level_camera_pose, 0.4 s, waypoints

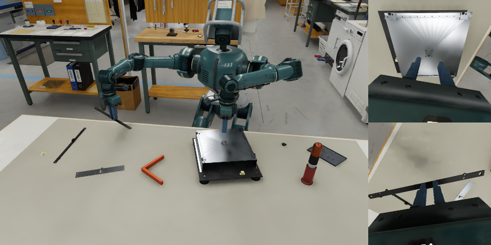R -361 667 1133, 1 100 0, 74 0 -67, 17. L 172 650 997, 0 100 0, 16 0 99, 44. Base. Camera 822, -1 53 85, 100 2 0
R410667533501600500574500433017 L543663499500600500516500599044 B500500500

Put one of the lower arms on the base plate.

R410667533501600500574500433000 B500500521
